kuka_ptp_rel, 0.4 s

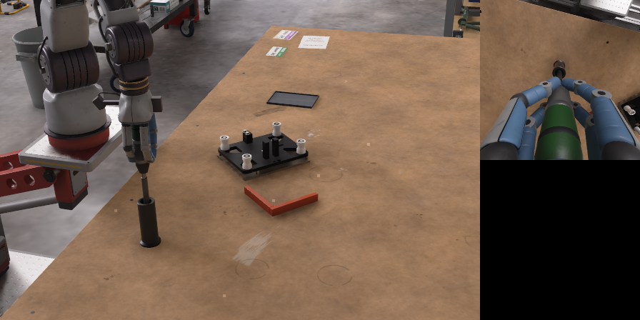R joints 41 12 122 1 46 -144, 620 -277 219, 1 0 -100, -23 97 0, 1, tips 21 -6 144, 18 11 145, -18 5 144, -18 -6 145. Torso joints 375. Base. Camera 1272 -1524 928, -29 84 -46, 95 31 -4

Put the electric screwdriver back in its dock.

PTP_REL {A1 0.01, A2 4.60, A3 2.51, A4 0.09, A5 -7.11, A6 -0.13}
GRIP(0.0)
